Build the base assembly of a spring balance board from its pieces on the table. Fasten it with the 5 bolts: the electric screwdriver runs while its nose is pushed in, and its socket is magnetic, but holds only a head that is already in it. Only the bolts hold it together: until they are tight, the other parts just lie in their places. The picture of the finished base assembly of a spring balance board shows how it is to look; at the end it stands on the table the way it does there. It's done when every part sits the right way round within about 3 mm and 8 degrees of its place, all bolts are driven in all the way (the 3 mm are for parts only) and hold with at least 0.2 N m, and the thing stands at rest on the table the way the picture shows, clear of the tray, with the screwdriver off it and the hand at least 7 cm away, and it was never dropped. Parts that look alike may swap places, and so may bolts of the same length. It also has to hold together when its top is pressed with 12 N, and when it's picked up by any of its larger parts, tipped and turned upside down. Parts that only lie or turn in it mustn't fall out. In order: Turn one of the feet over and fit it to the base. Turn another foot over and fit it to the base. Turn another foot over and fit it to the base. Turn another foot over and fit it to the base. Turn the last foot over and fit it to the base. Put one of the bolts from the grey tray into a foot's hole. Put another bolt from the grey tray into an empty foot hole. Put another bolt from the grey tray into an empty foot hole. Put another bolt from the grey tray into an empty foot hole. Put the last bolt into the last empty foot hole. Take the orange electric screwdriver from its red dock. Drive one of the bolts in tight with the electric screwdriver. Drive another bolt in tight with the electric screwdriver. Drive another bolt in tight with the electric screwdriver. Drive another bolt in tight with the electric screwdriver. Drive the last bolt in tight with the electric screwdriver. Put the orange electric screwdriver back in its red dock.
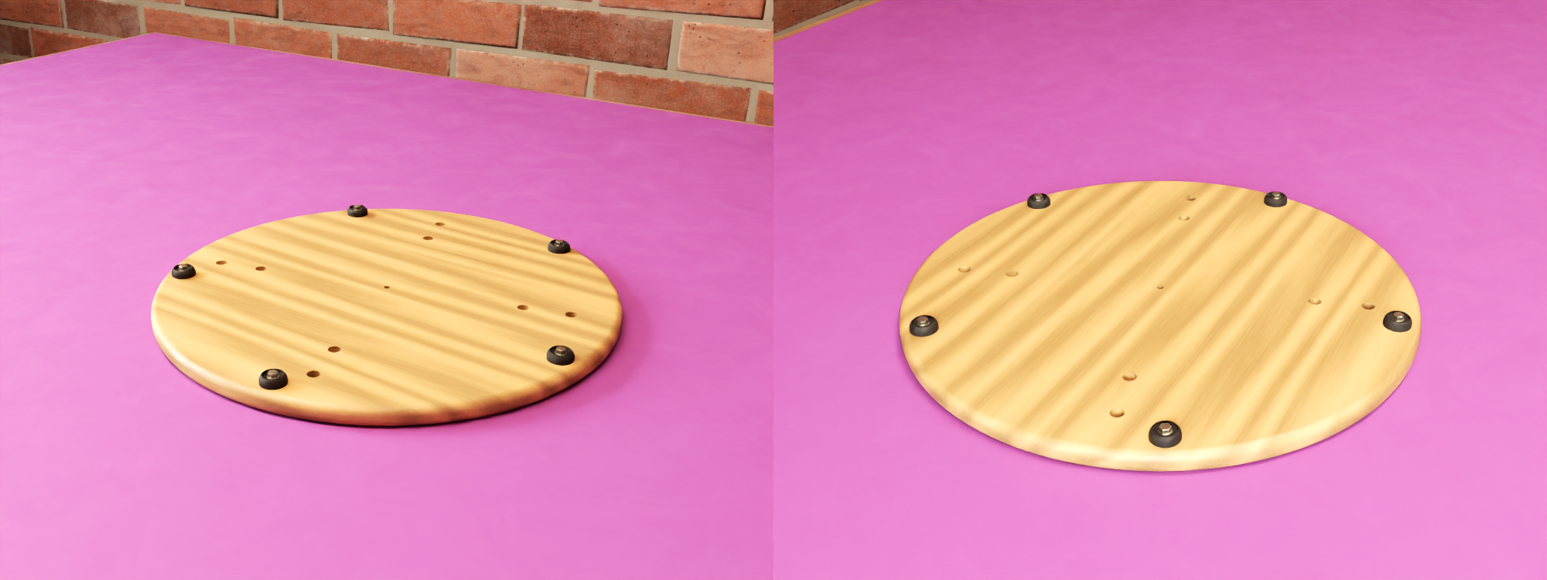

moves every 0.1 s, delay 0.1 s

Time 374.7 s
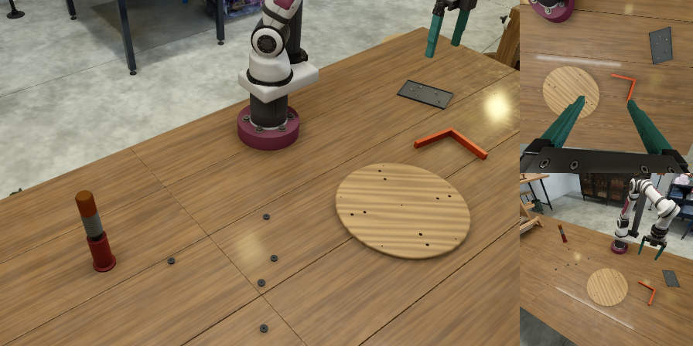C542 R603640509500600500581500559080

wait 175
R499501499
R497502498501499501500
R492505495502497502500
R486510491504496503500
R475518485507493505500
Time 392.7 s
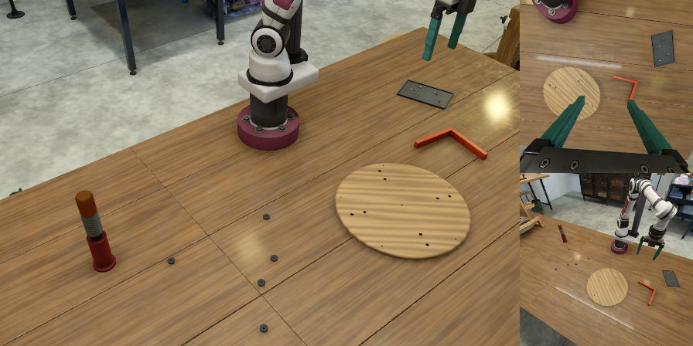C542 R600642507498600502579500561080

R466523481509490508460
R461526478509488510460
R460527477509488511460
R460527476508488511460
R461527475508488511473
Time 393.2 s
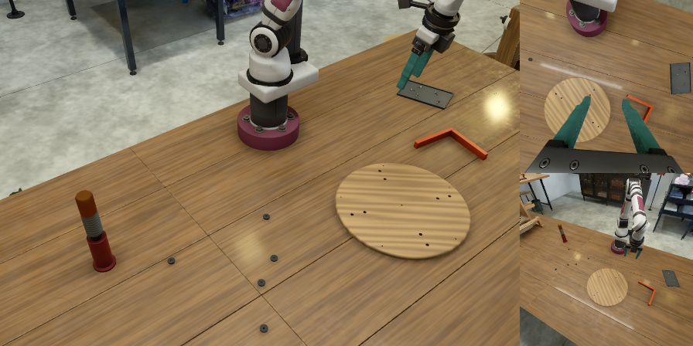C542 R581655497482597517566499575052

R461528475507487512500
R460528476507487513500
R460528476506488513500
R461529476505488513500
R461529476505487513500
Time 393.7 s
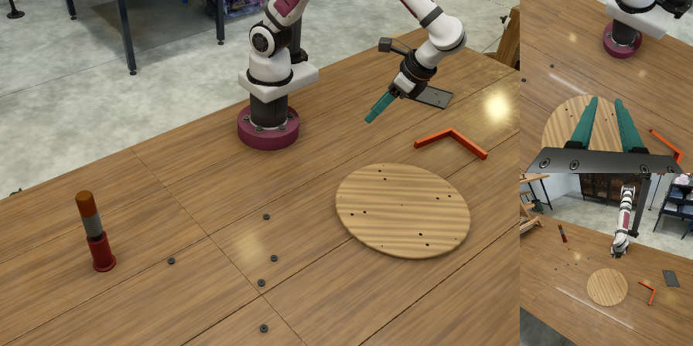C542 R560669484458588524549499587032

R460529476505487513500
R461529476503487514500
R462530476503487514500
R461530476502487514500
R460531475502487513500
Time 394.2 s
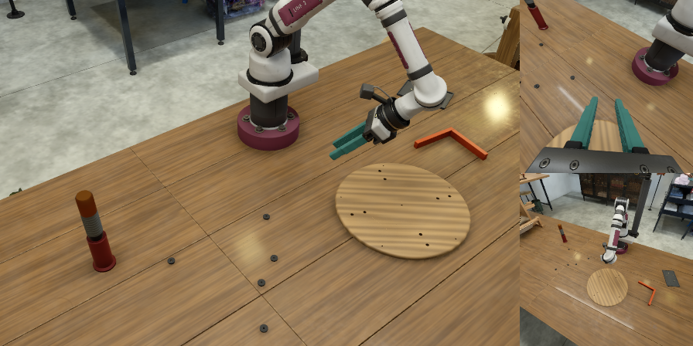C542 R539685472434572520528499596032

R459529475501487513500
R460527475501487514500
R461527475500487514500
R462527475499487514500
R463526477499487513500
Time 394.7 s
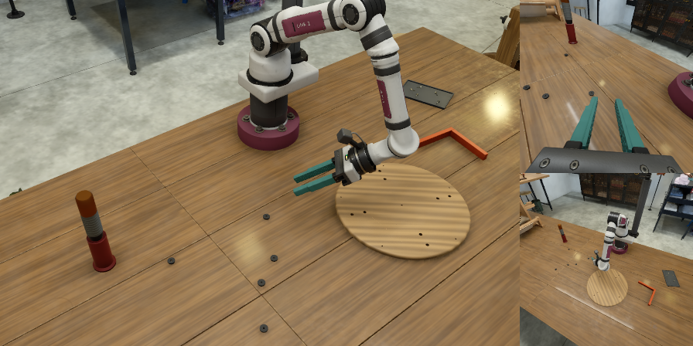C542 R518700459415553506507499600032

R467523479499487512500
R476517484498490508500
R485511490498494505500
R492505494499497503500
R497502497
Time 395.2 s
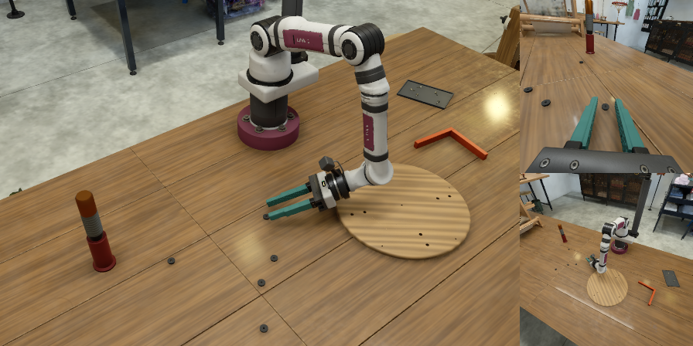C542 R504710451408538492491500600032

hold
hold
R500500500500499500500
hold
hold
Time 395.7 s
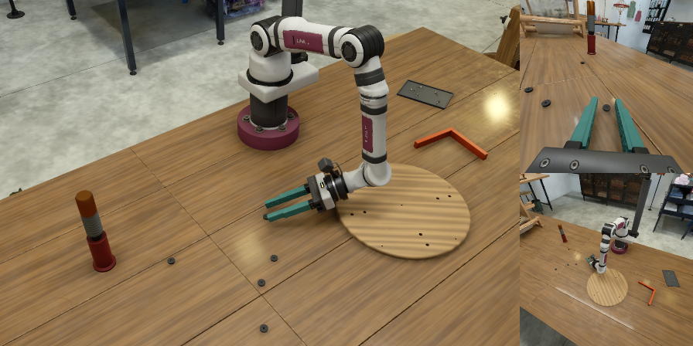C542 R504710451408537491490500599032

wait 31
R500500500500500500492
hold
R500501500
hold
hold
R499501500
R498501501
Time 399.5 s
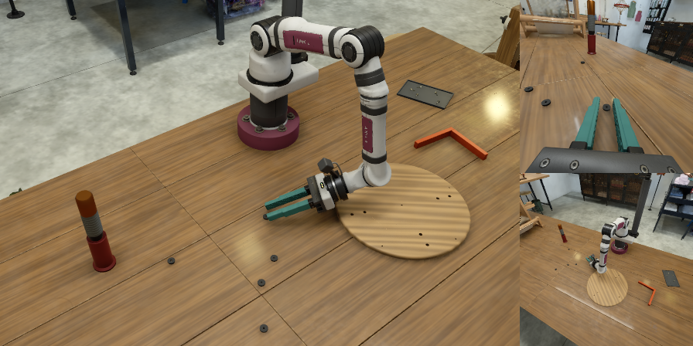C542 R504710451408537491490500599024

R498502501
R499502501
R499502501
R499503501
R499503500
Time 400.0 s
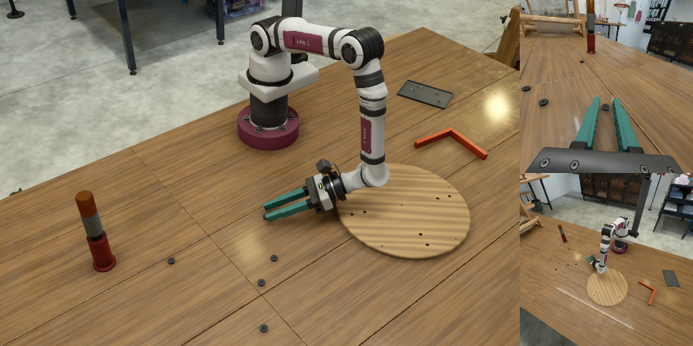C542 R503711452408537490490500599024

R500503500
R500503500
R500503500
R500502500
R500502500
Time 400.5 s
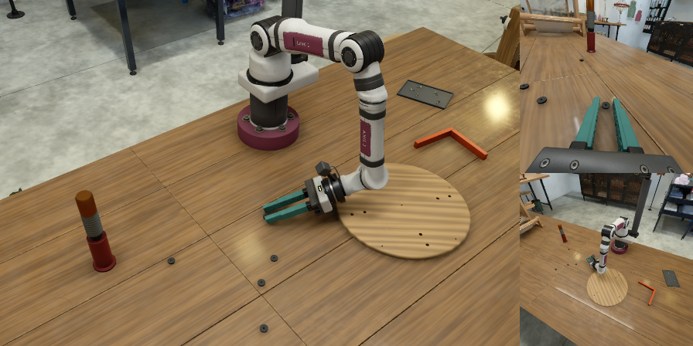C542 R503713452408537491490500599024

R501503501
R501503501
R500500500
hold
hold
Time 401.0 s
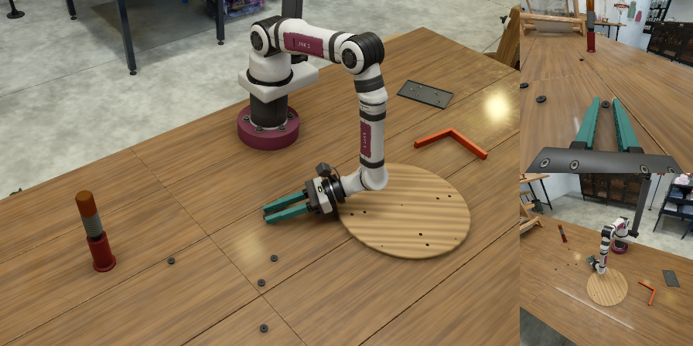C542 R503713452408537490490500599024

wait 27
R500500500500500500497
hold
hold
R501500500500500500497
R501500500500500500497
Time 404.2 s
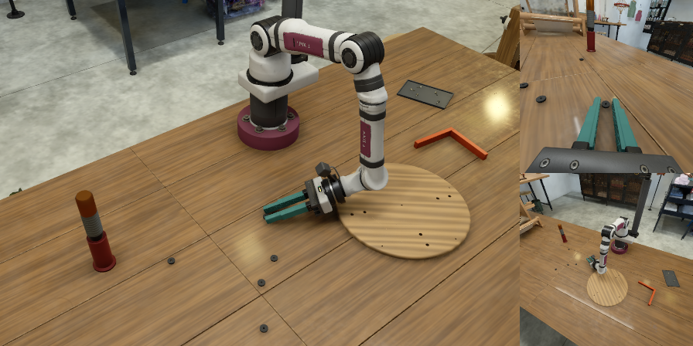C542 R503713452408537491490500599020

R500500500
R500500500500500500497
hold
R500500500500500500497
hold
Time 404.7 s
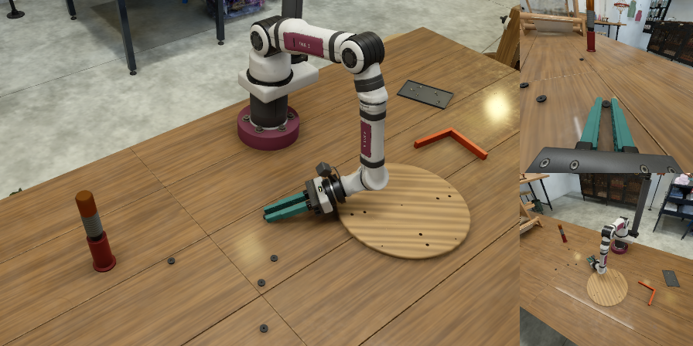C542 R503713452408537491490500599016

hold
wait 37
R500499500
R501497500500501500500
R504493502500505499500
R508490504500510498500
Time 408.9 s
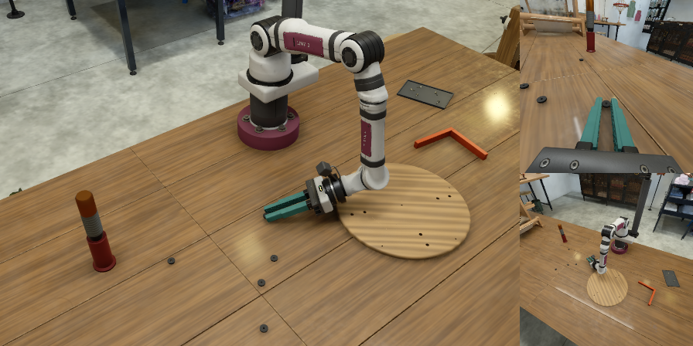C542 R503713452408537492491500600016

R511491505500515496500
R514492507500518496500
R516492507499519495500
R517493507499519495500
R517495508499519495500
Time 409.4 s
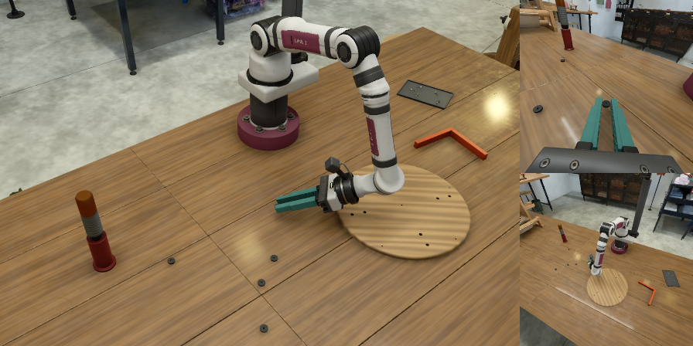C542 R511708455412545518520501598016

R517496508499518494500
R517496508498518493500
R517496509497518493497
R517497509496518493500
R517497509495518493500
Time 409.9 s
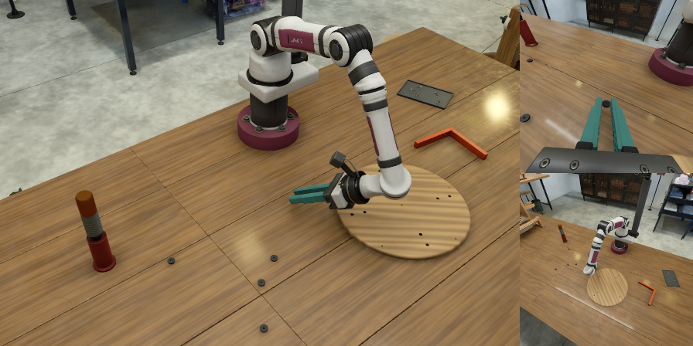C542 R521705460431557544554500584015

R517497509495518493500
R518497509494517493500
R518498509493517493500
R518498509493516492500
R518498509492516492500
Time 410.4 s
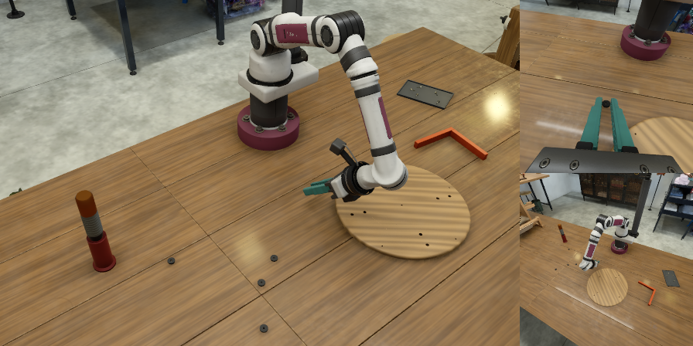C542 R529704464452569554576501565015

R519498509491516493500
R519498509490515493500
R518497508489515493500
R518498508488514493500
R518498509487514494500
